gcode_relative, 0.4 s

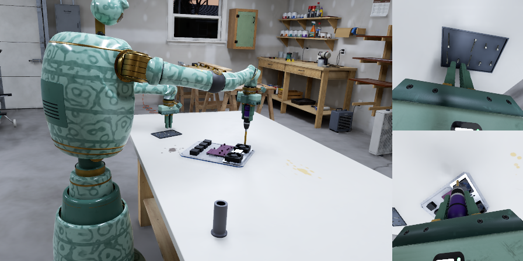R 634 -379 168, 0 1 -100, -7 -100 -1, 32. L 557 89 40, 0 0 -100, -97 25 0, 11. Base. Camera -716 -1223 557, 72 63 -28, 66 -75 4

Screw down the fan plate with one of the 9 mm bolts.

T1 G91 G1 X-0.3 Y-0.7 Z-2.2 A0.0 B0.0 C0.0 S0.1
T2 G91 G1 X0.0 Y0.9 Z-5.9 A0.0 B0.0 C0.5 S11.1
